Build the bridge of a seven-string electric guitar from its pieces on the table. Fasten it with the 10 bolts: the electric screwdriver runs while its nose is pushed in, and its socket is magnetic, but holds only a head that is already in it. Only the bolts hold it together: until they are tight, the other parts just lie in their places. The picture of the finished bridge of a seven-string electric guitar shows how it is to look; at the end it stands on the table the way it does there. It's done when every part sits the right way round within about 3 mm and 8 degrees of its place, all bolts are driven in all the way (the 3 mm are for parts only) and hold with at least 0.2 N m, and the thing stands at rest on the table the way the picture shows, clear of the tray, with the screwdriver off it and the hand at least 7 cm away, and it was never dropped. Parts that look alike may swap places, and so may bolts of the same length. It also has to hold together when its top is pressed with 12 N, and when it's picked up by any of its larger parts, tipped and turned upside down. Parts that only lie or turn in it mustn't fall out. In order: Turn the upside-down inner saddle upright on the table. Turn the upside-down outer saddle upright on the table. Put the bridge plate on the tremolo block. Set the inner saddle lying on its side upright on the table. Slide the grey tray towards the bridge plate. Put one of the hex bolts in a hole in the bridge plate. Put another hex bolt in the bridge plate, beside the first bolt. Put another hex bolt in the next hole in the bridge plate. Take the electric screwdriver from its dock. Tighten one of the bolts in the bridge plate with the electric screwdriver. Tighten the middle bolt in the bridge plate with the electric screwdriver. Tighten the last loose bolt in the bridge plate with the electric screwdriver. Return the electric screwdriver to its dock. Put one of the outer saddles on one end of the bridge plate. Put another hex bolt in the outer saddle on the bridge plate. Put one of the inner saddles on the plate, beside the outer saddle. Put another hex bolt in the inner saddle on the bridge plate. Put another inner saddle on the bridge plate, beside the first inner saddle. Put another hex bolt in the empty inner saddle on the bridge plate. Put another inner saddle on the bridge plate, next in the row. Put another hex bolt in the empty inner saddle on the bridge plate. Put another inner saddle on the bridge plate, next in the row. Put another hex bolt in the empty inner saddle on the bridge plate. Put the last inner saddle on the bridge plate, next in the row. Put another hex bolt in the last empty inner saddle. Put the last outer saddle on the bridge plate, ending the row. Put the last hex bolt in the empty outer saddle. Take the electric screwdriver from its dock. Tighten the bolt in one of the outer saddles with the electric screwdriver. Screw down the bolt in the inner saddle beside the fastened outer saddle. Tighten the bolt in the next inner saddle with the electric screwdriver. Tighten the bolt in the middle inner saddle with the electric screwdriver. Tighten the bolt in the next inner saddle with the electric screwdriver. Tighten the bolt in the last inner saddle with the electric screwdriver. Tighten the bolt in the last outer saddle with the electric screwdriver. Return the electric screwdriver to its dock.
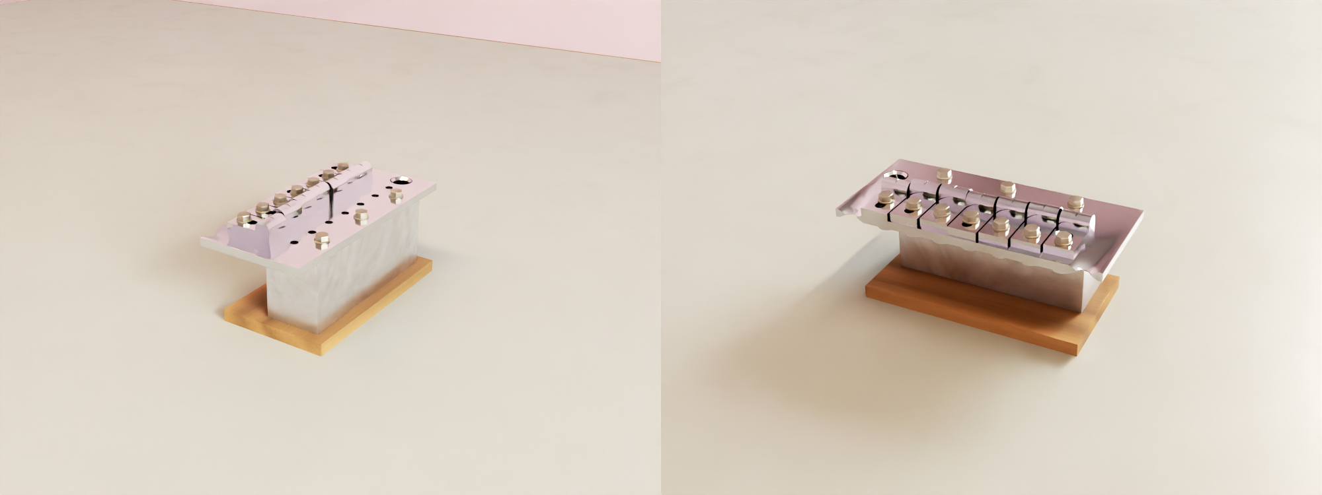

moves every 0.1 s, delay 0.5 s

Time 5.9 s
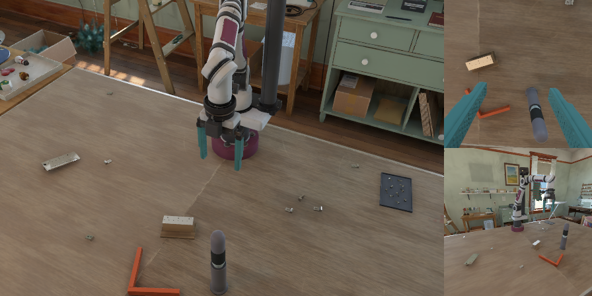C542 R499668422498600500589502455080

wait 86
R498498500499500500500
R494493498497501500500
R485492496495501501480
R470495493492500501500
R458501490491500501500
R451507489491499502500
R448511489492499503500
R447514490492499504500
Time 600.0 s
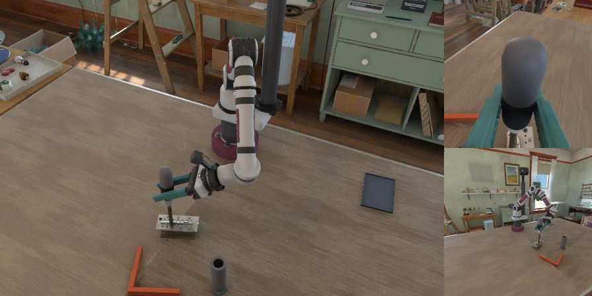C542 R456693421410543509511502599034

R500503500
R500503500
R500503500
hold
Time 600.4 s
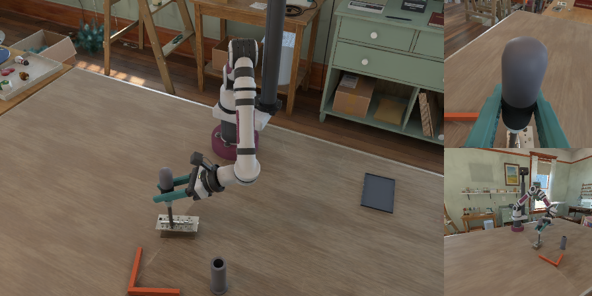C542 R456694421410543509511502599034

hold
hold
hold
hold
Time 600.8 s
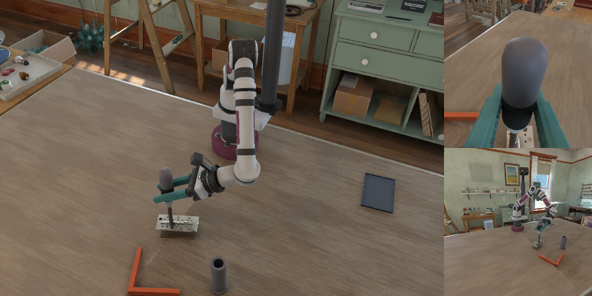C542 R456694421410543509511502599034

R500503500
hold
hold
R500503501
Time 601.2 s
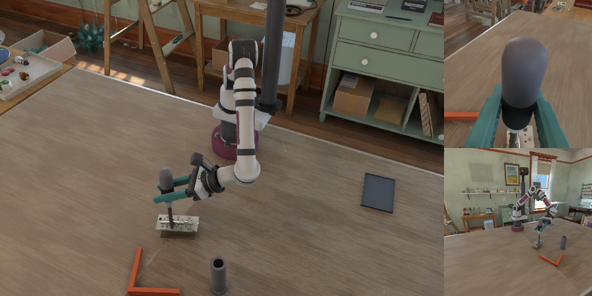C542 R456694421410543509511502599034

R500504500
hold
hold
R499504500
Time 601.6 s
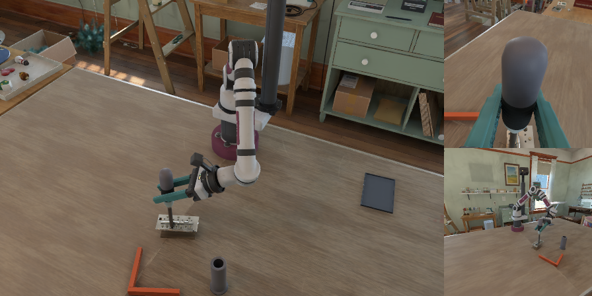C542 R456694421410543509511502599034

R500504500
hold
R500504499
hold
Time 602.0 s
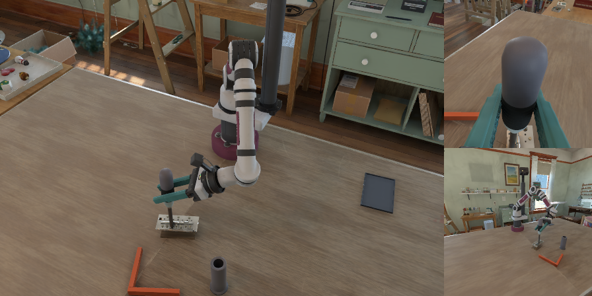C542 R456694421410542509511501599034

hold
R500505500
hold
hold
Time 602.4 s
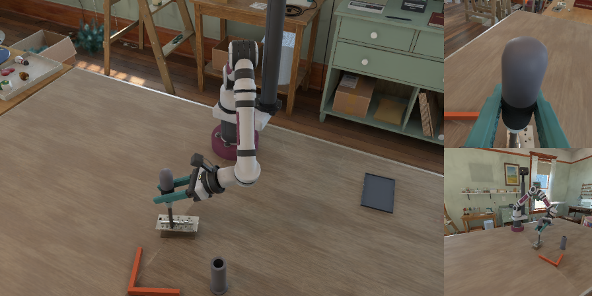C542 R456695421410542509511501599034

hold
hold
R500505501
hold
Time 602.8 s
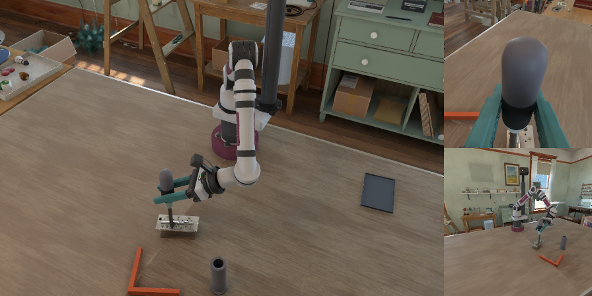C542 R456695421410542509511501599034

R500505500
R500506500
hold
hold
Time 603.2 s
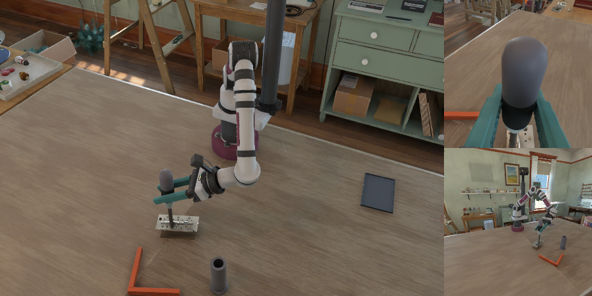C542 R456695421410542509511501599034

R500500500
hold
hold
hold
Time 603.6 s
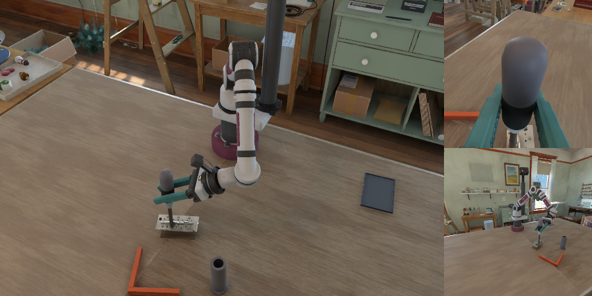C542 R456695421410542509511501599034

hold
hold
hold
hold
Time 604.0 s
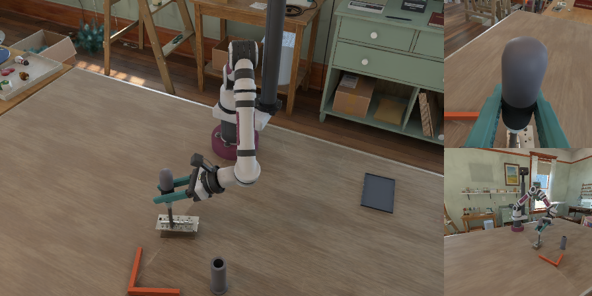C542 R456695421410542509511501599034

hold
hold
hold
hold
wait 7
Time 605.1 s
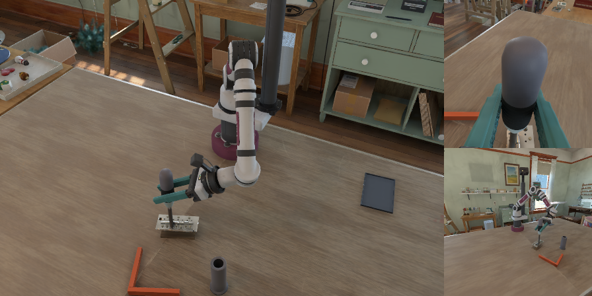C542 R456695421410542509511501599034

hold
hold
hold
hold
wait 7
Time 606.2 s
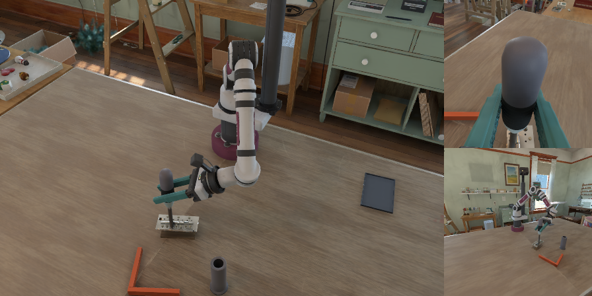C542 R456695421410542509511501599034

hold
hold
hold
hold
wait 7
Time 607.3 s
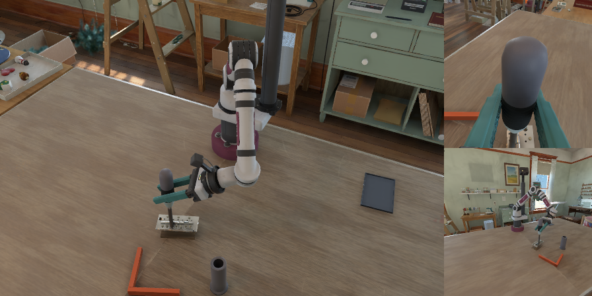C542 R456695421410542509511501599034

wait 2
R500501500
R500499501
R500496501
R500492501
R501489501
R504490500
R507493499
R508498498
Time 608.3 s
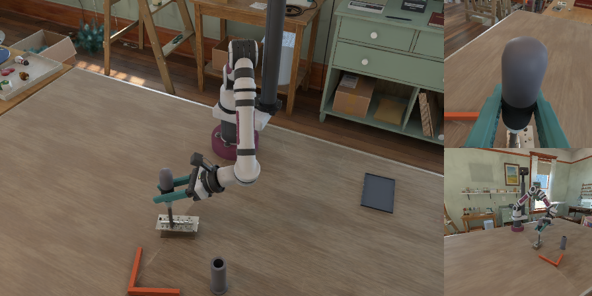C542 R456694421410543509511502599034

R506501498
R504502499
hold
R500500500
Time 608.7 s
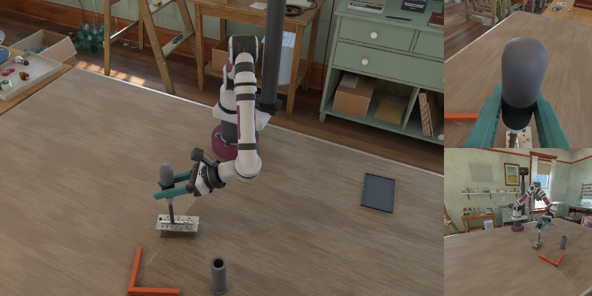C542 R457691421410543509511502599034

hold
R500500500
hold
hold
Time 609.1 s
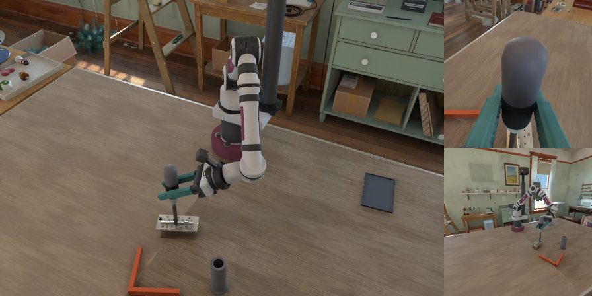C542 R459691421410543509511502599034

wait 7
R501501500
R501503500
R500503500
R499502500
hold
R499501500
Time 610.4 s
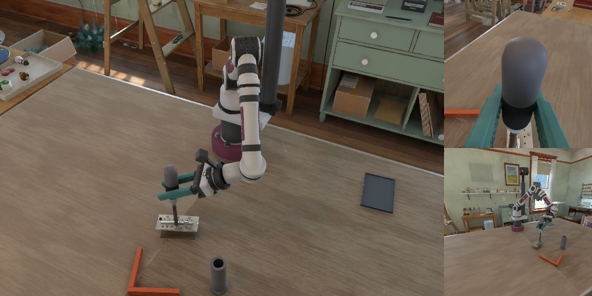C542 R459691421410543509511502599034

hold
R499502500
hold
R500501500
